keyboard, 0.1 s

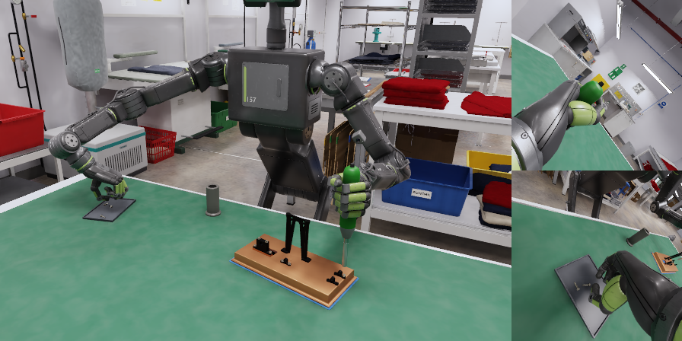R -434 537 1125, 0 100 0, 95 0 32, 3, tips 18 33 107, 18 60 108, 6 44 74, -9 40 66, -21 39 60. L 140 318 717, -86 -6 -51, -52 13 85, 0, tips 35 -63 103, 20 -36 70, 6 -34 70, -9 -31 65, -21 -30 63. Base. Camera 562, 0 36 93, 100 -1 0

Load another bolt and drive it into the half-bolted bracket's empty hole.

R> a1 w1 e4 x1
